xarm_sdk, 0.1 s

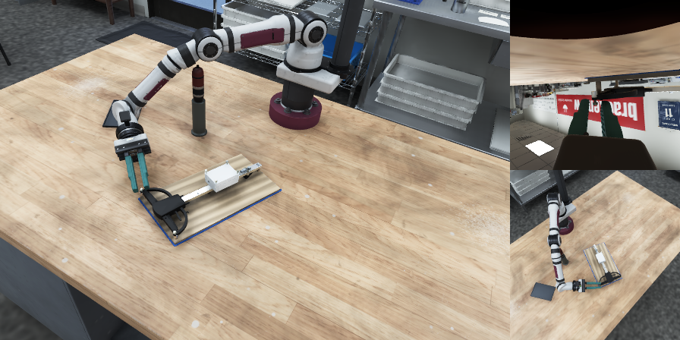R 565 -147 801, 62 74 -26, -73 67 16, 15. Camera 1030 378 1448, -68 -33 -66, -50 86 8
arm.set_servo_cartesian([565.2, -147.0, 800.9, 148.1, 72.2, -163.1])
arm.set_gripper_position(158)

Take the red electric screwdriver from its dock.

arm.set_servo_cartesian([565.2, -147.0, 803.9, 148.2, 72.2, -163.0])
arm.set_gripper_position(222)
